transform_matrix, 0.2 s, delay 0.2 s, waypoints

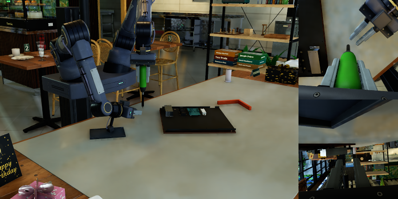R 439 -85 51, -1 95 -32, -100 -1 -1, 18. L 447 -53 202, -1 -1 -100, -80 -60 1, 31. Base. Camera 1395 -1073 546, -63 71 -30, 75 67 1
right matrix: 0.018 -1.000 -0.008 0.439 -0.322 -0.013 0.947 -0.085 -0.947 -0.015 -0.322 0.051; gripper: 0.018
left matrix: 0.601 -0.799 -0.005 0.447 -0.799 -0.601 -0.006 -0.053 0.001 0.008 -1.000 0.202; gripper: 0.031
base: 0.000 0.000 0.000

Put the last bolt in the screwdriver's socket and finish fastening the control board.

right matrix: 0.063 -0.998 -0.008 0.438 -0.437 -0.035 0.899 -0.119 -0.897 -0.053 -0.438 0.060; gripper: 0.040
left matrix: 0.602 -0.798 -0.002 0.469 -0.798 -0.602 -0.005 -0.026 0.002 0.005 -1.000 0.202; gripper: 0.000
